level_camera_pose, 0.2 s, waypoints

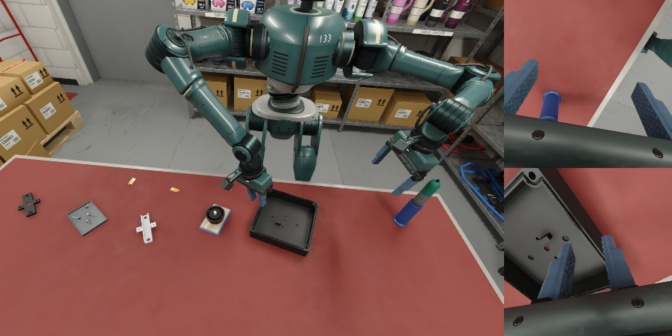R 50 601 452, 21 98 -6, -73 20 66, 30. L 405 457 443, -16 98 8, -18 -11 98, 100. Base. Camera 677, 4 71 70, 100 -5 0
R513650363521598494427520566030 L601614361484598508482489598100 B500500500

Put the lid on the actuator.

R514650362506600498411506544030 L606609363493600504515497599100
